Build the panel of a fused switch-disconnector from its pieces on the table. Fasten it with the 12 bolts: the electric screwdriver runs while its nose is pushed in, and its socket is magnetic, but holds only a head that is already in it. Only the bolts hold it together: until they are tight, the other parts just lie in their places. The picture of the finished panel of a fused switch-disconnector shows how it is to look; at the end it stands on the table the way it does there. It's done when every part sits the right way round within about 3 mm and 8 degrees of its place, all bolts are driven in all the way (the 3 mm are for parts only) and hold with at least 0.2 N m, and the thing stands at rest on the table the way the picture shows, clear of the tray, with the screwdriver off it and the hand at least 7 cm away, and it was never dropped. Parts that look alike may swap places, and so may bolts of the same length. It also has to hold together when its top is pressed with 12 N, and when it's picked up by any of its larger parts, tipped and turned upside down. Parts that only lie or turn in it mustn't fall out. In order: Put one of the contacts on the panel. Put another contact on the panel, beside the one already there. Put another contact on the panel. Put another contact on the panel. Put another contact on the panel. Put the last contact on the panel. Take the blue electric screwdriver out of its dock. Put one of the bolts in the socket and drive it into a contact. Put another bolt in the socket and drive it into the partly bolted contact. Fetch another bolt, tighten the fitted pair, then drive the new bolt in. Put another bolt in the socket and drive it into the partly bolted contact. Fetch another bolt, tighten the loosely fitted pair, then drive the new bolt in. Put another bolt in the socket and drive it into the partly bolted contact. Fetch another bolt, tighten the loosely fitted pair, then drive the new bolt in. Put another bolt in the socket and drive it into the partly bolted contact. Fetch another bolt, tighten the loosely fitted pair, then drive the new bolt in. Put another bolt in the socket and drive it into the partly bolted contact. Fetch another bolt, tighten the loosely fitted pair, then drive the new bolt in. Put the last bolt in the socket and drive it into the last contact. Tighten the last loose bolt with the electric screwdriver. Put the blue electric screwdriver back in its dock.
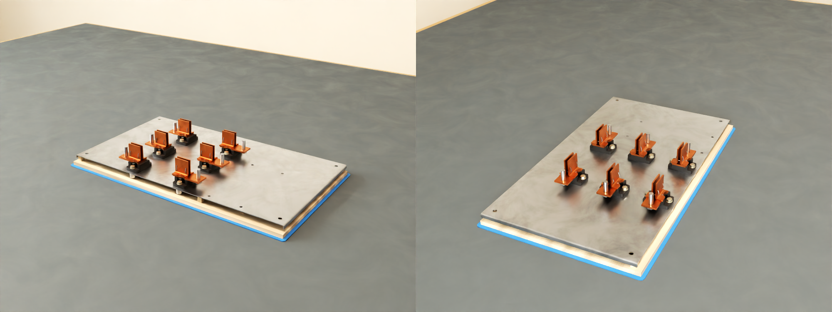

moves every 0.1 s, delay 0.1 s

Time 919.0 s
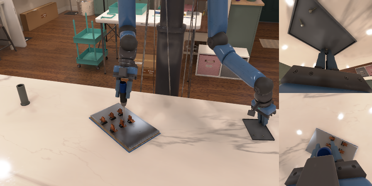C531 R488644476488585449403501524035e490607584 L653686485529595513457501590010e602605545

R500500501
R500500499
R500500499
R500501500
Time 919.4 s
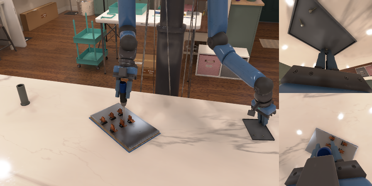C531 R488645476488585449403501524035e490607585 L653686485529595513457501590010e602605545

hold
hold
R500499500
hold
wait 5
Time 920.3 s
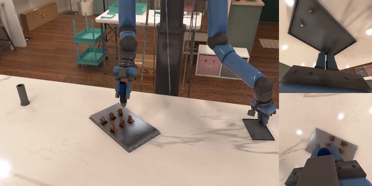C531 R487645476488585449403501524035e490607585 L653686485529595513457501590010e602605545

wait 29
R500499500 L500501501500500500497
R500500499
hold
L500501500
R500500500 L500501500500500500497
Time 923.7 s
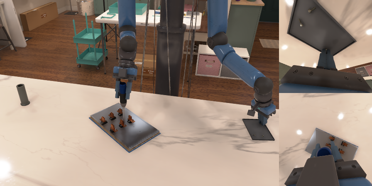C531 R487645476488585449403501524035e490607585 L653686485529595513457501590004e602605545

R499500499
hold
R500500499
R501500500
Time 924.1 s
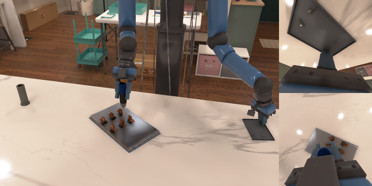C531 R487646476489586450403502524035e490607584 L653686485529595513457501590002e602605545

R502500500 L501501500500500500509
hold
R501500501
R499500501 L500501500
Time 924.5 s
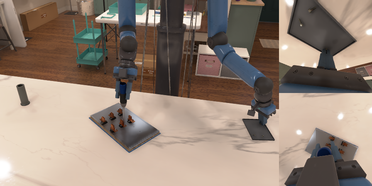C531 R487646476488585449403501524035e490607584 L653686485529595513457501590002e602605545

R498501501
L500501500500500500509
R500501500
R501500499
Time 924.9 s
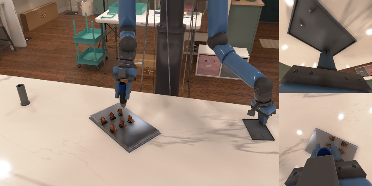C531 R487646476489585449403502524035e490607585 L654686485529595513457501590003e602605545

R502500498
hold
R501501500
R500501501 L500501500500500500509
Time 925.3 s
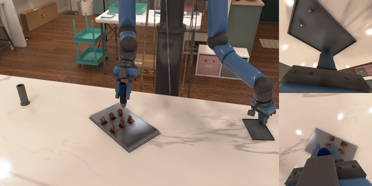C531 R487646476488586450403501524035e490607584 L654686485529595513457501590003e602605545

hold
hold
hold
hold
R500501500
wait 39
L500499500
R500503500 L500490500
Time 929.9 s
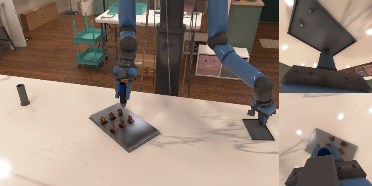C531 R487646476488585449403501524035e490607585 L654686485529595513457501590003e602605545

R500504501 L497481501500500501500
R500505501 L487478502500502504500
R499505501 L474480503499503507500
R499505501 L459487505499505512500
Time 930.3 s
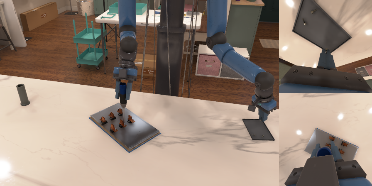C531 R487646476488585449403501524035e490607585 L651680486527595513458500591003e600606548

R499506500 L448495507499507516500
L443498507499507517500
L441497507499507517500
L440497506498507518500
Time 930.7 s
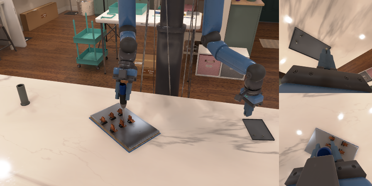C531 R487647476488585449403501524035e490607585 L630676488508599509467494594003e596607556

L440497506498507518500
L440496507499507518500
L440496507499507518500
L442496506498507518500
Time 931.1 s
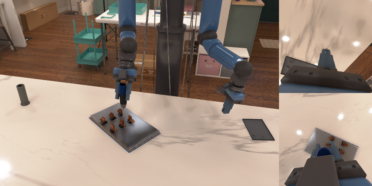C531 R487647476488585449403501524035e490607585 L604674491484598507480490597003e594607564

L443495506498507518500
L443494506498507518500
L442493506499507518500
L442493506499507518500
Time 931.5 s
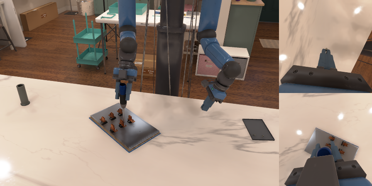C531 R487647476488585449403501524035e490607585 L579672494460591507494489599003e594607568

L443493506498507518500
L443493506498507518500
L443494506498507518500
L444494505499507518500
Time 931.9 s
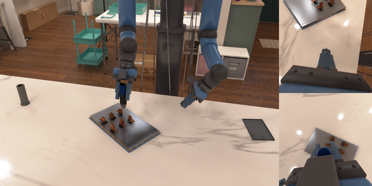C531 R487647476488585449403501524035e490607585 L554669497439579511507492599003e595607569

R500503501 L446494505499507517500
R500502501 L451494505499506515500
R499501500 L457494505499505513500
R499499500 L468495503499503510500
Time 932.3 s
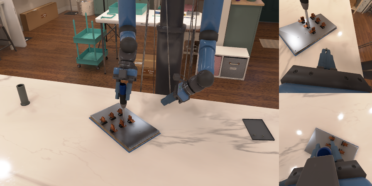C531 R487647476488585449403501524035e490607585 L531666500424562517520497598003e595607564

R500498500 L479497502499502507500
R500499500 L490499501
hold
L500500500
